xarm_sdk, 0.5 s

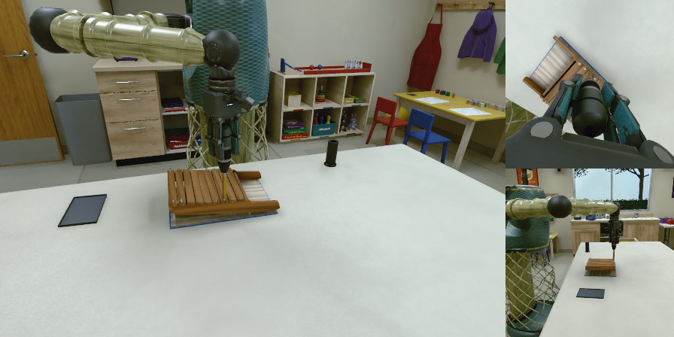R 744 -9 216, 0 0 -100, 61 -79 0, 35. Base. Camera 1463 4 517, -89 8 -45, 8 100 2
arm.set_servo_cartesian([743.9, -8.6, 216.0, -180.0, -0.1, 37.7])
arm.set_gripper_position(267)
base.move(0.0, 0.0, 0.0)

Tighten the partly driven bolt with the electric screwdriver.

arm.set_servo_cartesian([742.6, -9.1, 213.2, -179.9, 0.0, 38.9])
arm.set_gripper_position(192)
